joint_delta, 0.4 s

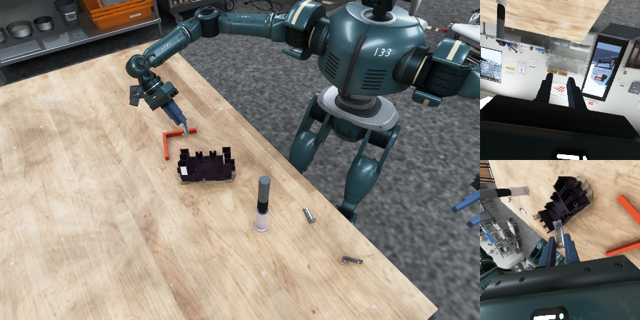R joints 87 71 -95 67 -47 90 -17, 454 -420 941, -6 65 -75, 16 -74 -65, 17. L joints 106 115 -106 123 -46 27 -54, 414 390 1061, 83 -49 -25, 51 86 0, 28. Torso joints 368. Base. Camera 997 223 1654, -54 -39 -75, -59 81 0

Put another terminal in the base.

R545388469426458544793483 L504502495502490500507500 T501 B500500500
